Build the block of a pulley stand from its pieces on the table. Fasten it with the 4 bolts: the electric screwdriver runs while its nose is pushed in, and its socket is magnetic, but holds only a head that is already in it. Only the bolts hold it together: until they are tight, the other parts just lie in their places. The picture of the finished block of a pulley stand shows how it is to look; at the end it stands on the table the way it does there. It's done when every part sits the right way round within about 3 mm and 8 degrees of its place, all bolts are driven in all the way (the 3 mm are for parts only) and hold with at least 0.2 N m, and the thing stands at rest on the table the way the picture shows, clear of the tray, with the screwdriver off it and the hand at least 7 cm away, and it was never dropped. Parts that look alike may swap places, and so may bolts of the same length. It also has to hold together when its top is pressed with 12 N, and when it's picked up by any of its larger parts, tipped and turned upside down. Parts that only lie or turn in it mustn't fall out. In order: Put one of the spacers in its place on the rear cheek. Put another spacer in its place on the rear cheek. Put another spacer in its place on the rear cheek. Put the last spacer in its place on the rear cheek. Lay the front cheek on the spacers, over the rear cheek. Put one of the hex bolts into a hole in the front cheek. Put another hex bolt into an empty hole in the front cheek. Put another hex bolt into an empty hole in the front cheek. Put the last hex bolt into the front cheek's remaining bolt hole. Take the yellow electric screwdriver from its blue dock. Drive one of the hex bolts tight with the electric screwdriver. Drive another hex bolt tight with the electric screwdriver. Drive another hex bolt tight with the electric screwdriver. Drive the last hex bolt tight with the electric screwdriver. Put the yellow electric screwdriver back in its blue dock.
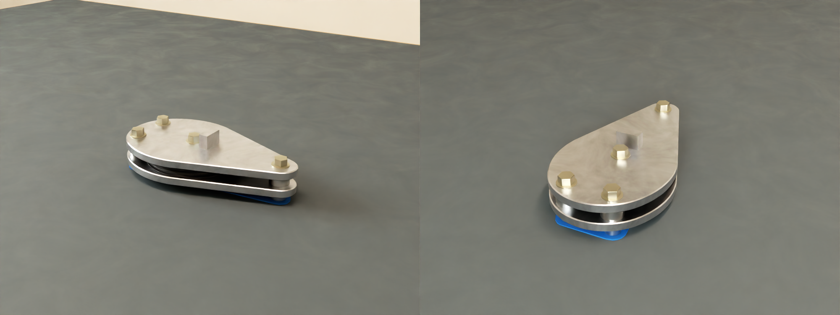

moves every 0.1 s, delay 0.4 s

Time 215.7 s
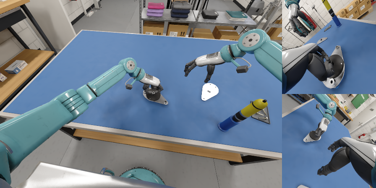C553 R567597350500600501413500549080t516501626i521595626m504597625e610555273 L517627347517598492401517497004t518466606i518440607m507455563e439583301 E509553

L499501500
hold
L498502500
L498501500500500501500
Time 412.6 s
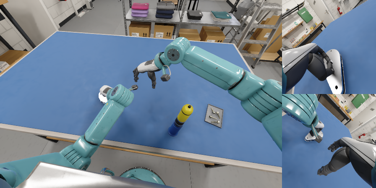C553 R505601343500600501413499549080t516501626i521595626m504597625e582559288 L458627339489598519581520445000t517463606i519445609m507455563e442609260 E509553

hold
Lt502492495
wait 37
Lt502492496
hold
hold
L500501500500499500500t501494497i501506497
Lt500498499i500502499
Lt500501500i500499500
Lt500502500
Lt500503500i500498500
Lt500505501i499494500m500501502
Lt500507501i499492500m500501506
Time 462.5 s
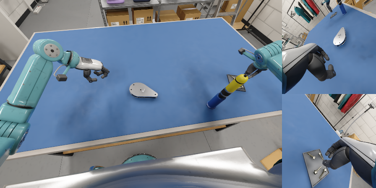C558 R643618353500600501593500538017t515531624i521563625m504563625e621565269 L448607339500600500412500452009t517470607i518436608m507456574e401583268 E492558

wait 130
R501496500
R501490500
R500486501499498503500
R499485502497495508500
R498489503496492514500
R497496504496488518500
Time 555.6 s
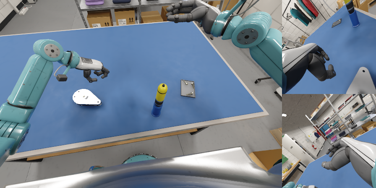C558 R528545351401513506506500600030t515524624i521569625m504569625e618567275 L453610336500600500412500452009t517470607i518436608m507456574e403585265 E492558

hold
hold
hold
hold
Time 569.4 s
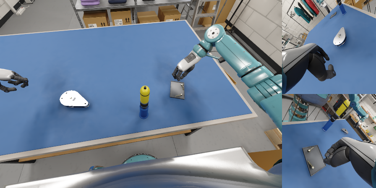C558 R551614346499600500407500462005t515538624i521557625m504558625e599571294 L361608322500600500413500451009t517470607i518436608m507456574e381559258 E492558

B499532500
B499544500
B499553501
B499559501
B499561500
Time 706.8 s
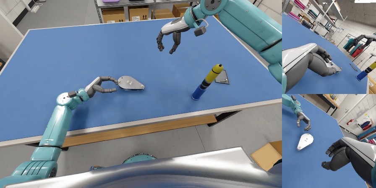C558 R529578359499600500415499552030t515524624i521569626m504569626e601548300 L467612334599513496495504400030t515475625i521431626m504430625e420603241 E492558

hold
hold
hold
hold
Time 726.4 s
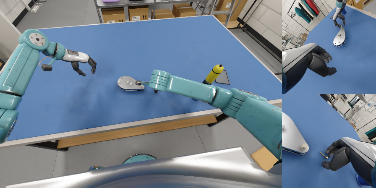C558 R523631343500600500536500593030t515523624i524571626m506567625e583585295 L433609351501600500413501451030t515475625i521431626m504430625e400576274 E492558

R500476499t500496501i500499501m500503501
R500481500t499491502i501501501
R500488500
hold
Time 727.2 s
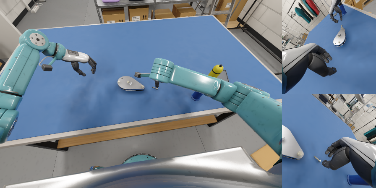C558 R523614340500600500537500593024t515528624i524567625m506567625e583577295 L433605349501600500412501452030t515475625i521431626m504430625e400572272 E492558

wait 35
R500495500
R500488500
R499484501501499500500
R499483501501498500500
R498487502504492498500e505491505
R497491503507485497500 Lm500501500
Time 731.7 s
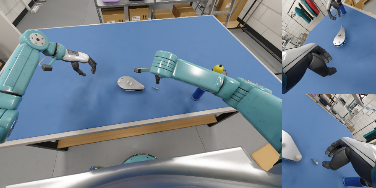C558 R523607340501600503532497595025t515527624i524567626m506567625e584574297 L433605349501600500412501452030t515475625i521431626m504430625e400572272 E492558

R502490507506473495500e528481495 L551506495500490500500t501487497i500508498m500503499
R504490507504472495500 L556508495500489500500t501486496i500509498m500505498
R505491509501472495500 L558509495500489500500t502484494i499510497m500506498
R506492512498473495500 L558508496500489500500t501489496m500505499
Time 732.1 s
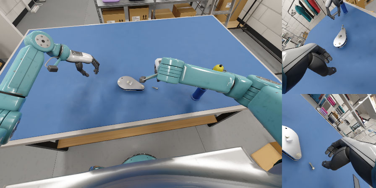C558 R521604343505598518499482598025t515527624i524567626m506567625e591571296 L439606349500600500414500448026t515474624i521433625m504432625e401574272 E492558

R506492515497473495500 L557507496500489499500t500497500i500503500
R507494516495473496500 L556507495501490499500
R507496517494473497500 L557507495501490500500t499514505i501493503m500498502
R507497519492473497500 L558507495500489500500m500497502
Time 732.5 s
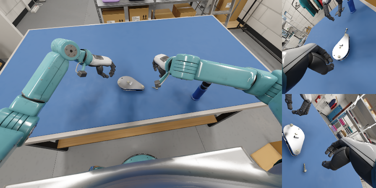C558 R523600346504597525459478589025t515527624i524567626m506567625e602563294 L461609346500600500423499436002t516457620i521443622m504437623e410580273 E492558

R508498521491473497500 L557508495500489500500
R507500522491474498500 L556508495500489500500
R505501521491475499500 L554508496500490500500e537493508
R504502519491477499500 L550508497500490500500e528484514
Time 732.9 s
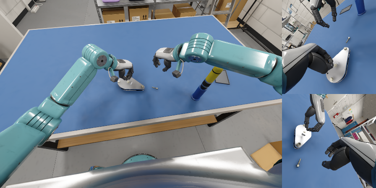C558 R525597352502598520427487568025t515527624i524567626m506567625e607554294 L485612345500600500434500425002t516458621i521443624m504439624e424584275 E492558

R502502514493482499500 L537506498501493500500e519483513
R501502508495488500500 L524504499501495500500e512488509
R500500504 L512501499
hold
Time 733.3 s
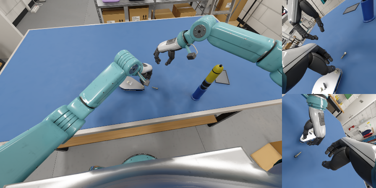C558 R528597361500600508407497538025t515527624i524567626m506567625e601549299 L509615342500600499446499416017t515469624i521437625m504437625e442584277 E492558

R500500500
hold
hold
hold
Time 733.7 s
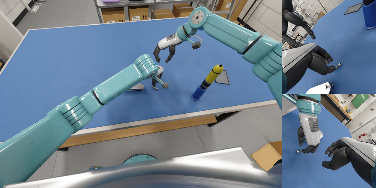C558 R529598365499600500402499520025t515527624i524567626m506567625e593550304 L520617342499600500453499412017t515469624i521437625m504437625e448579282 E492558

hold
L500501500
L502505499e499499501
L504510498
L506514497e501498501
L508517495500499499500e501496502
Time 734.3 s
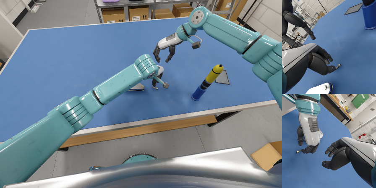C558 R529598365499600500402499520025t515527624i524567626m506567625e593550304 L520617342500600500453500412017t515469624i521437625m504437625e448579281 E492558

L506515497
L502513498e499498502
L501510499
L499508501e498497503
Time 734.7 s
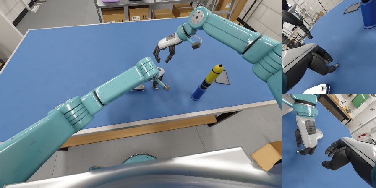C558 R528602367499600500402499520025t515527624i524567626m506567625e593553308 L521624344500600500454500411017t515469624i521437625m504437625e449582284 E492558

L500505500
hold
hold
hold
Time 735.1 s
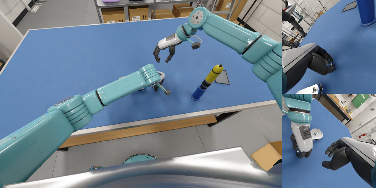C558 R529598365499600500402499520025t515527624i524567626m506567625e593550304 L523626340500600500454500411017t515469624i521437625m504437625e448578282 E492558

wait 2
Le499497502
L500500500t500497500i500503500m500503500
Lt500495500i500505500m500504500
Lm500504500
L499500500t500497499i500502499m500501500
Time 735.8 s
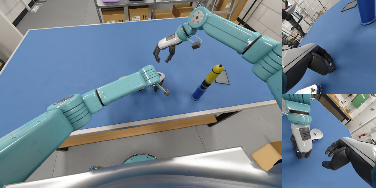C558 R529598365499600500402499520025t515527624i524567626m506567625e593550304 L523627340501600500454500411017t515469624i521437625m504437625e448577283 E492558

Lt500495499i500502499m500501500
L500500500
L501501500i500502500e499496503
hold
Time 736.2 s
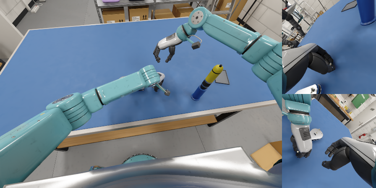C558 R529598365499600500402499520025t515527624i524567626m506567625e593550304 L523627340500600500454500411011t515466625i521441625m504441625e448576284 E492558

L500502500i499502500e498494504
Lm500502499
L499503500t501497499
hold
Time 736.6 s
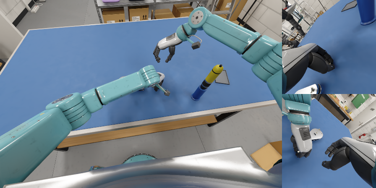C558 R529598365499600500402499520025t515527624i524567626m506567625e593550304 L523627340501600500454500411007t515463624i521442625m504441625e447576284 E492558

Lm500501500
hold
hold
hold
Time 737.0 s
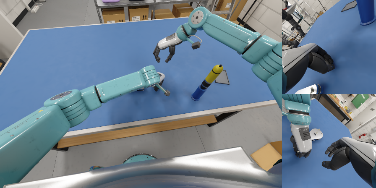C558 R529598365499600500402499520025t515527624i524567626m506567625e593550304 L524628340501600500454500411006t515463624i521443625m504441625e447574285 E492558

hold
hold
hold
hold
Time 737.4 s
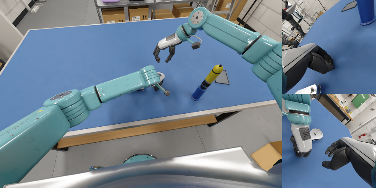C558 R529598365499600500402499520025t515527624i524567626m506567625e593550304 L523628340501600500454500411006t515463624i521443625m504441625e447574285 E492558

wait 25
L499502500
L499501501e499495504
hold
L500500500e499493505
L500499500
L500499500e499493504
L500498500
L501497500e499492505
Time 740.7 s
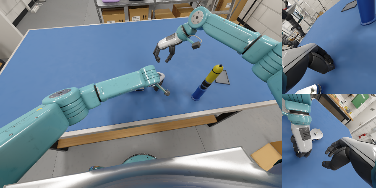C558 R529598365499600500402499520025t515527624i524567626m506567625e593550304 L523627340501600500454500411006t515463624i521443625m504442625e446573286 E492558

L501496500
L500494500
L500492499
L500489499
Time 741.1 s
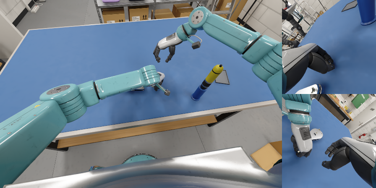C558 R529598365499600500402499520025t515527624i524567626m506567625e593550304 L523627340500600500454500411006t515463624i521443625m504441625e446570287 E492558

L499485500
L499483501
L500483500
L500485499
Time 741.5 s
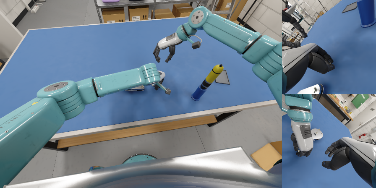C558 R528602367499600500402499520025t515527624i524567626m506567625e593553308 L523628343501600500455500411006t515463624i521443625m504441625e445572291 E492558

L500489500
L500494500
Le500495502
L500500500
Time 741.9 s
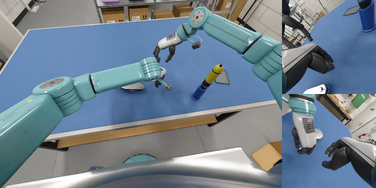C558 R528602367499600500402499520025t515527624i524567626m506567625e593553308 L523621343501600500455500411006t515463624i521443625m504441625e444569292 E492558

hold
hold
hold
hold
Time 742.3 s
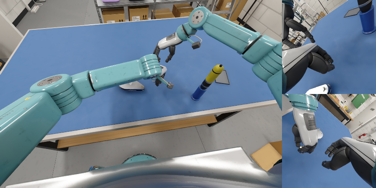C558 R528602367499600500402499520025t515527624i524567626m506567625e593553308 L523619343500600500455500411006t515463624i521443625m504441625e444568293 E492558

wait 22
L498499501499500499500
L495497503498499497500e492497502
L488495506496497492500
L481493508493495488500
L475491511491493484500
L472490513491492482500
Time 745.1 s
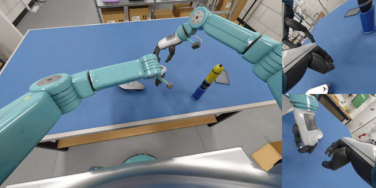C558 R529598365499600500402499520025t515527624i524567626m506567625e593550304 L523615340501600499454500411006t515463624i521443625m504441625e443563291 E492558

L470491513491492481500e466505491
L469492513492492480500
L468493513493491480500
L467497512494491480500
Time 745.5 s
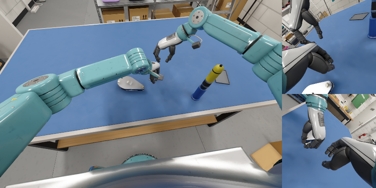C558 R528602367499600500402499520025t515527624i524567626m506567625e593553308 L518616345514599492459499409006t515463624i521443625m504441625e434568293 E492558

L466498511495491480500
L466499510496490479500
L467500509497489479500
L468503507498489480500
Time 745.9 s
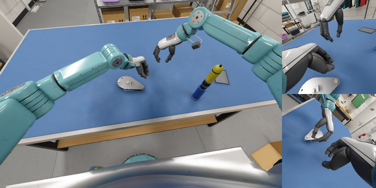C558 R529598365499600500402499520025t515527624i524567626m506567625e593550304 L505608348545588484471497404006t515463624i521443625m504441625e420568286 E492558

L469504505500488481500
L470504502500488481500
L471505500501487482500
L472505499502486483500
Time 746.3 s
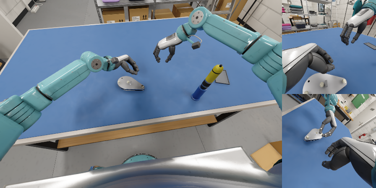C558 R529598365499600500402499520025t515527624i524567626m506567625e593550304 L492606353571570487484498401006t515463624i521443625m504441625e409574277 E492558

L478507499502488487500
L486508499501492491500
L493511499500496495500e503508491
L498513499500498498500
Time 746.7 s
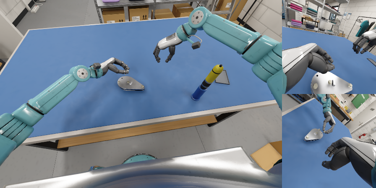C558 R529598365499600500402499520025t515527624i524567626m506567625e593550304 L480607355588548501501500400006t515463624i521443625m504441625e403581266 E492558

L500510500
L500505500
hold
hold
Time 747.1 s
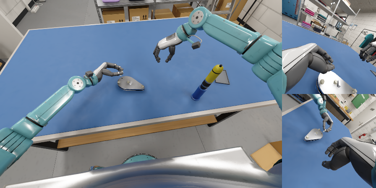C558 R529598365499600500402499520025t515527624i524567626m506567625e593550304 L473610355593535514514501401006t515463624i521443625m504441625e403587259 E492558

hold
hold
hold
hold
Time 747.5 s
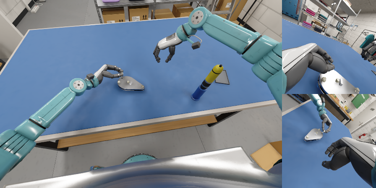C558 R529598365499600500402499520025t515527624i524567626m506567625e593550304 L473613355593535514515501401006t515463624i521443625m504441625e404588258 E492558

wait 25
L500501500500500498500
L501504500501500494500
L501506500501500493500
hold
hold
hold
hold
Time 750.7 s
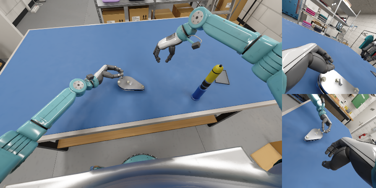C558 R529598365499600500402499520025t515527624i524567626m506567625e593550304 L473613355594531514515501401006t515463624i521443625m504441625e406590257 E492558

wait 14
Li500502499
hold
hold
hold
hold
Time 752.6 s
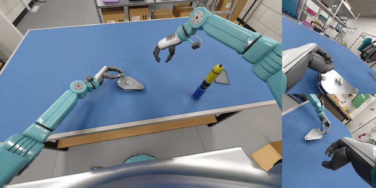C558 R529598365499600500402499520025t515527624i524567626m506567625e593550304 L473614355595528514515501401006t515463624i521443625m504441625e409592256 E492558

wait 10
L499500499500500499500
hold
L500502499
L500502500
L500502500501500499500
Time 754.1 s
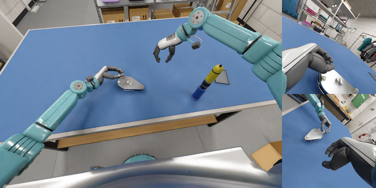C558 R529598365499600500402499520025t515527624i524567626m506567625e593550304 L473614355595528514515501401006t515463624i521443625m504441625e409592256 E492558

L500501500501500498500
L501502499500500497500
L501501500500500497500
L499502500501500495500
